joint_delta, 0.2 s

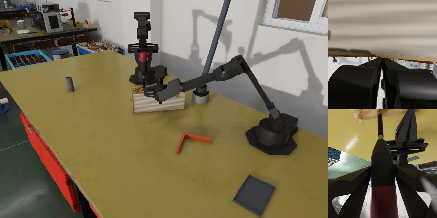R joints 53 -10 105 1 35 -2, 337 -103 272, 45 61 -65, -81 59 -1, 36. L joints 49 38 77 78 71 -111, 276 -64 135, -56 -77 -31, 81 -59 -1, 0. Camera 1002 781 664, -58 -64 -50, -74 67 1

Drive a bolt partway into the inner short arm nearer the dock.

R500500501500499500490
